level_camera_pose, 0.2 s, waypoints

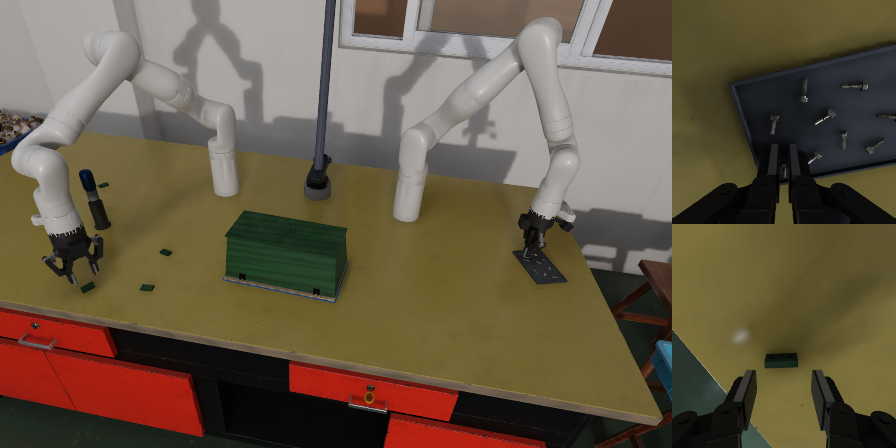R -615 745 801, 0 100 0, 64 0 76, 45. L 633 778 1006, 0 100 0, -7 0 -100, 6. Camera 809, 3 58 82, 100 -5 0
R346686450500600500564500576045 L658694501500600500493500400006

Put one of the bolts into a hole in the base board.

L653689501503600502484502401000
